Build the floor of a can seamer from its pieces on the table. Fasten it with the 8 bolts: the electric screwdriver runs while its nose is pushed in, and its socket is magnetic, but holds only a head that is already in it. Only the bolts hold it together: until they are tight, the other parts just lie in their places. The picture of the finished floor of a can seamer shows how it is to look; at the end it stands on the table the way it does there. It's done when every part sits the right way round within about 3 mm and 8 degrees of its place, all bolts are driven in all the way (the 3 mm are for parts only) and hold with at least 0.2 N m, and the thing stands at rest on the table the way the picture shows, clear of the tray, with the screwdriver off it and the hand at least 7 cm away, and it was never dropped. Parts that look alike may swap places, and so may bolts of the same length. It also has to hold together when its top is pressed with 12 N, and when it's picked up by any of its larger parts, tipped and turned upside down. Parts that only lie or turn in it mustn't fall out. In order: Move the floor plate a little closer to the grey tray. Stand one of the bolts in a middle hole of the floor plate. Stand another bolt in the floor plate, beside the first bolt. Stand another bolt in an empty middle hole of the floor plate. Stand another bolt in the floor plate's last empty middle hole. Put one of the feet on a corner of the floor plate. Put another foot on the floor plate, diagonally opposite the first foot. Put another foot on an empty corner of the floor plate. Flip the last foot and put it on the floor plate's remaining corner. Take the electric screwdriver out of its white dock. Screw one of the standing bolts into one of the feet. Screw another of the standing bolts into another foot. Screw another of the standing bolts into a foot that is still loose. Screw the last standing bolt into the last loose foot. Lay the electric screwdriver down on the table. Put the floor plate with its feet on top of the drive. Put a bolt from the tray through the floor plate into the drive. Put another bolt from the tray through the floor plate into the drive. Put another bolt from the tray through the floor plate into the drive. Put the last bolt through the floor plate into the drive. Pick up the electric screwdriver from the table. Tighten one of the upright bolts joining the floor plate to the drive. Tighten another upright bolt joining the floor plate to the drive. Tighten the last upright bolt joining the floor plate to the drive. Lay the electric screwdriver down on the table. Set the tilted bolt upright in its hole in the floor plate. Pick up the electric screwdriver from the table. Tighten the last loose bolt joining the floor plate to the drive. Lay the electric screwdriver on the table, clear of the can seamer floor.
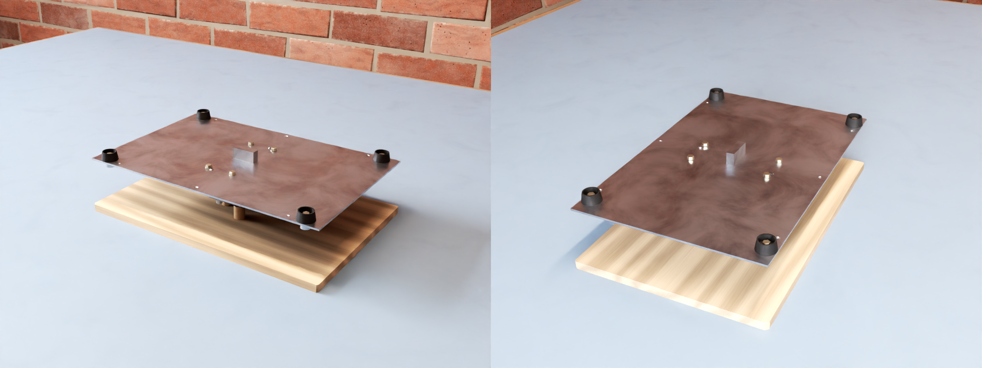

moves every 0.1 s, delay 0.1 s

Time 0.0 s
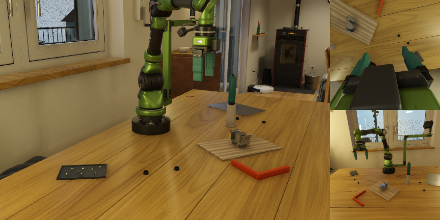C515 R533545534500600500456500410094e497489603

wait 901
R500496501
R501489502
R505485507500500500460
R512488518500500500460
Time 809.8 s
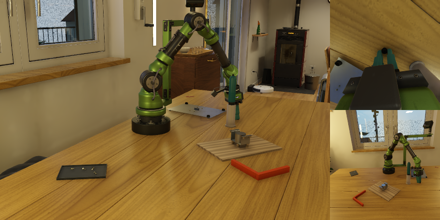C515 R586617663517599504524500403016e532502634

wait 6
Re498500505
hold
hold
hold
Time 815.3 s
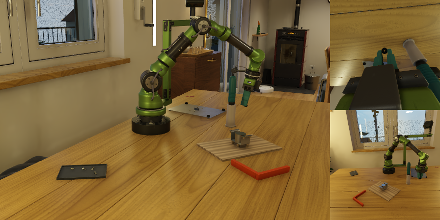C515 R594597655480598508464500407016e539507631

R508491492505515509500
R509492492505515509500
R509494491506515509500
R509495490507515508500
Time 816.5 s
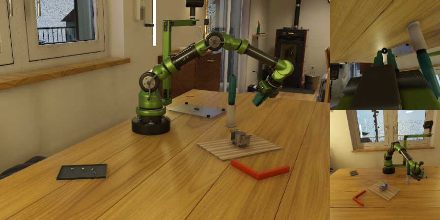C515 R605592643469576557412500452016e551521614

R508508489510515503500
R507509490510515503500
R508508491510515503500
R507509491510515502500
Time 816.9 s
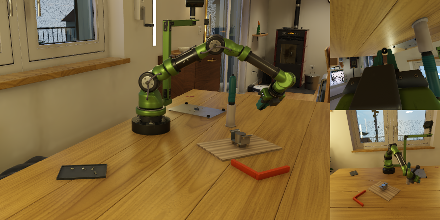C515 R609595638480564574404500474016e551524606

R506510491510515501500
R506509491510515501500
R506510491510515500500
R505511491510515499500
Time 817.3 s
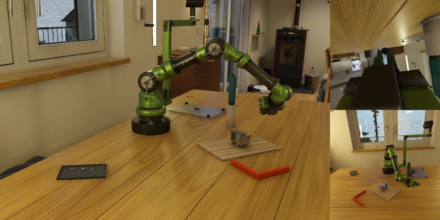C515 R612599634497551586400500496016e551527599

R505511492510515499500
R505510492508514499500
R505511493506512499500
R504512493505510499500
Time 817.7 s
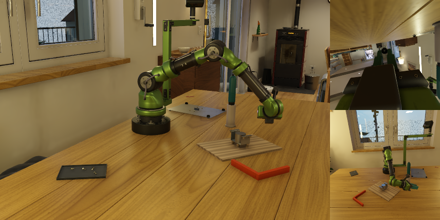C515 R614604630518538591402500519016e549529593

R504513494504508499500
R504513495
R502511497500501500500
R501505498500501500500
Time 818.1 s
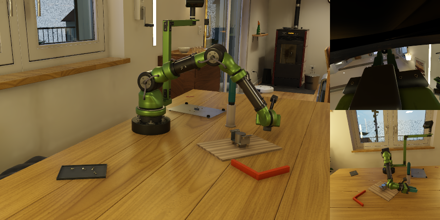C515 R616610628528533590405500530016e550533589

hold
R500500500
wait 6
R500501500
R500503500
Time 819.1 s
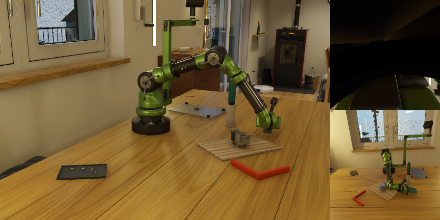C515 R616611627529533590405500531016e550534589

R499504500
R499504500
hold
R500502499
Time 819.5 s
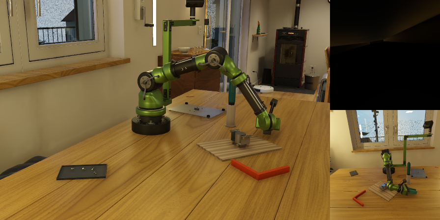C515 R616613627529533590405500531016e550535589

hold
R500501500
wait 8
R500500500499499499515
R500500500499499499510
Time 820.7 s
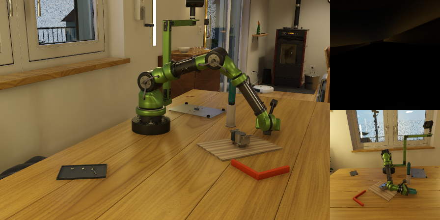C515 R616613627529533590405500531016e550536589

R500500500500500500500
hold
hold
hold
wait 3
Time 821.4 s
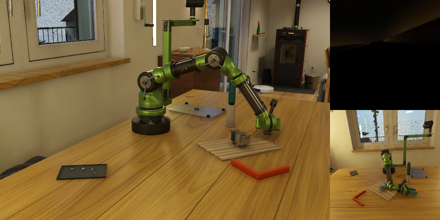C515 R616613627529533590405500530026e550535589

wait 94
R500498500498500501500
R500497501495500502500
R501497501492500503500
R501499501489500503500
R500501501486500504500
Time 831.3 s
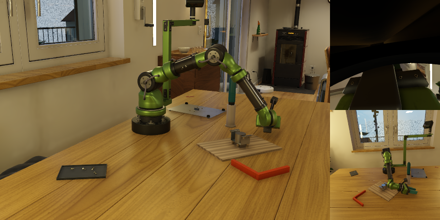C515 R616612627528540587405500530026e550532591

R500501502485500505500
R500501502484500506500
R500501502483500506500
R501501501483500505500
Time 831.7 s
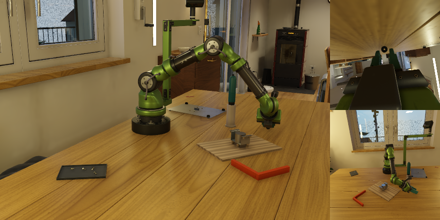C515 R616613628524560576405500530026e549524601

R501501501483500505500
R500502501483500506500
R500501501484500506500
R500501501484500505500
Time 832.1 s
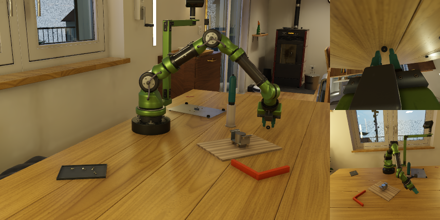C515 R617613629518580558405500530026e548518613

R501501501483500505500
R501502501483500505500
R500502501483500506500
R500502501483500506500
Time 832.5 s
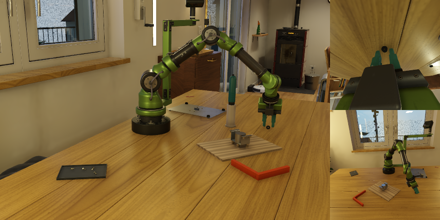C515 R617614629511593536405500531026e548517625

R499502501484500505500
R499502500484500505500
R500502500484500505500
R500502501486500505500
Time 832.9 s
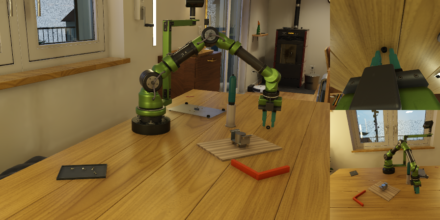C515 R617615629503599511405500531026e548519636

R500502501488500504500
R500501500490500503500
R500501500492500503500
R501501500493500502500
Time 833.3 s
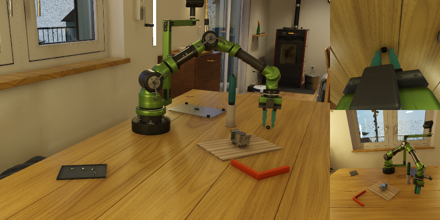C515 R617615629497600492405500531026e549524645

R501500500495500501500
hold
hold
hold
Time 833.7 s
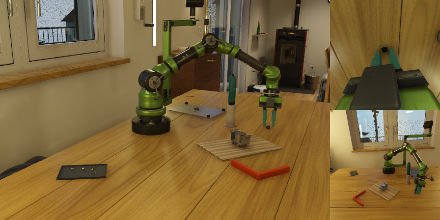C515 R617615629495599485405500531026e550526648

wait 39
R500501500
R499502500
R499503500500501501500
R500503500
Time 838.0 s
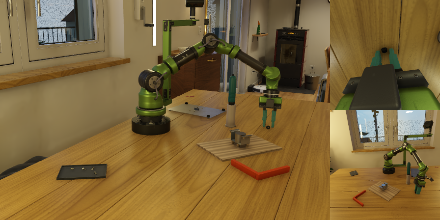C515 R617616629495599485405500531026e550526648

R500502500500500500500
hold
R500500500500500500474
hold
hold
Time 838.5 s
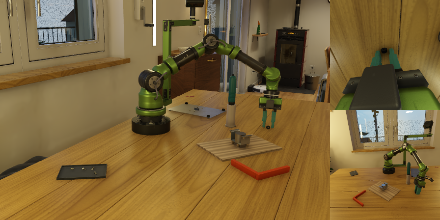C515 R617617629494599485405499531026e550527648

hold
hold
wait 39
R499495501
R499487502
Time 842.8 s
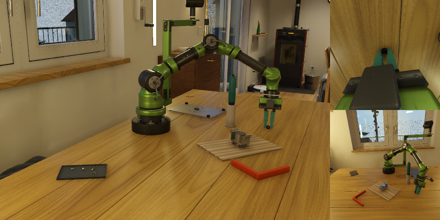C515 R617617629494599485405499531016e550527648

R498484503504499498500
R497485504509499497500
R496487504513499496500
R495489504515498496500
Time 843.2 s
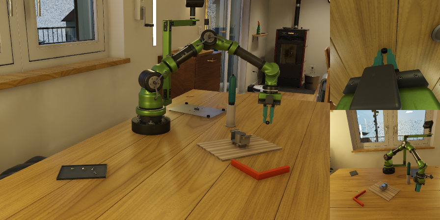C515 R616611631497600491405500531016e547521645

R494490505516498496500
R494491506517499495500
R493491505517499495500
R492492505517498495500
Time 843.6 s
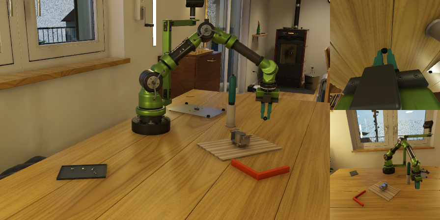C515 R613606633504599516404499528016e543513636

R492493506518498495500
R492494506518499495500
R492496506517499496500
R493498506517498496500
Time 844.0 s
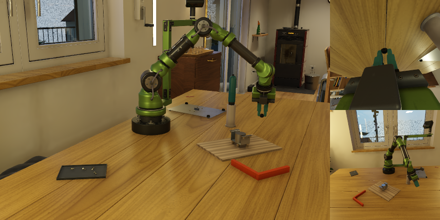C515 R610603635511590541403500526016e540508626

R492500506517498496500
R491502506517498496500
R492504506518498496500
R493505505518499496500
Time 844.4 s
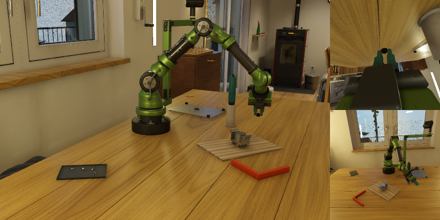C515 R606603638515576563403500523016e541508616

R493506504517499496500
R493506504517498496500
R494506503516498497500
R495506502514499497500
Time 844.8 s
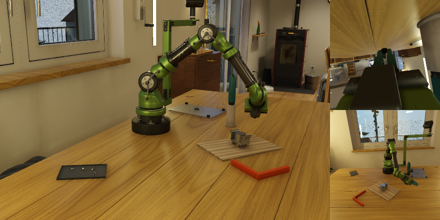C515 R603605640517555582402500521016e544514606

R496507502511499497500
R496509503509499498500
R496510503507499499500
R496510503
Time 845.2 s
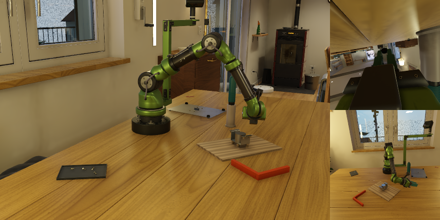C515 R601609641518539590402500519016e547522598

R497508502
R499504501500500500500
hold
hold
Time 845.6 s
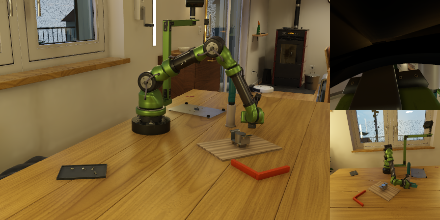C515 R600612642517536592402500519016e549525596

hold
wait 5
R500502499
R500504499
R501504500
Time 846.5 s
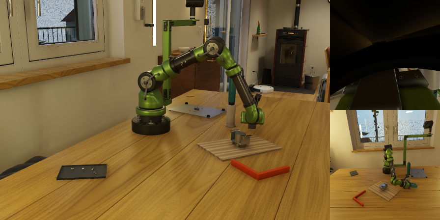C515 R600612642517536592402500519016e549526596

hold
R500501500
R499501500
hold
R500501500
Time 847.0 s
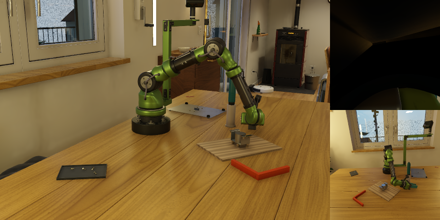C515 R600613642517536592402500519016e549527596

hold
hold
Re497500494
hold
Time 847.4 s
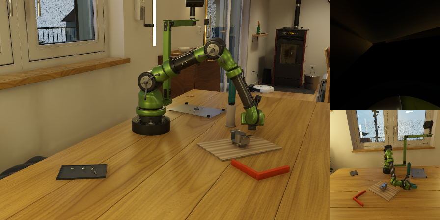C515 R600614642517536592402500519016e549527596

hold
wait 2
R500500500500500500515
R500500500500500500511
hold
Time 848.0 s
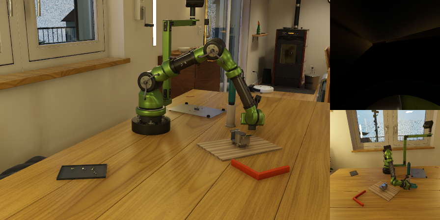C515 R600614642517536592402500519016e549527594

hold
hold
hold
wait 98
R500496500500499500500
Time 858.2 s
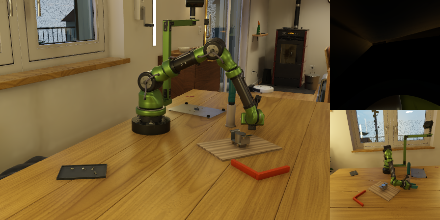C515 R600614642517536592402500519027e549527594

R499492500499498500500
R500494500497494500500
R500498500496489500500
R500499501494486501500
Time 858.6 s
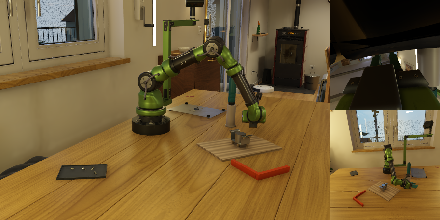C515 R600611642511539592401500512027e548526596

R499499501492485500500
R499500501491484500500
R499501500491484499500
R499501500492484499500
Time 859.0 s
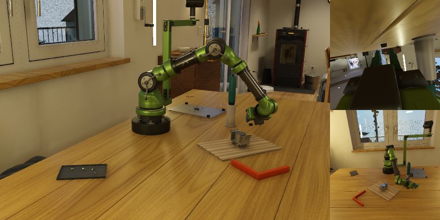C515 R600611642490550586401500488027e551527600

R499500500492484498500
R499500500491484497500
R499501500491484497500
R499501500492484497500
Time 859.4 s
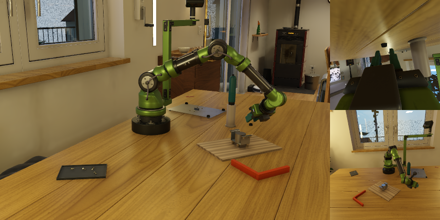C515 R599611642472561574407500464027e554529605

R499501500492484496500
R499500500492484495500
R499500500493484495500
R499501499493484495500
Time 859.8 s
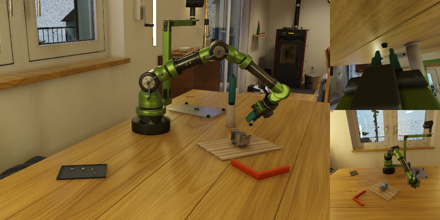C515 R599611642460571557418500442027e555530611

R499501498493484494500
R499501498494483494500
R500501499494483494500
R499501499494484493500
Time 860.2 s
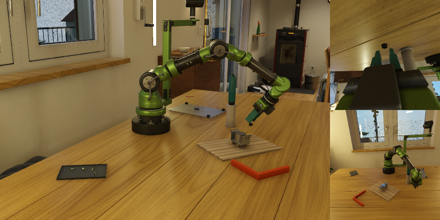C515 R598612641454580539436500423027e556529617

R500501499495484492500
R500501498495484492500
R500501499496485492500
R500501498497486493500
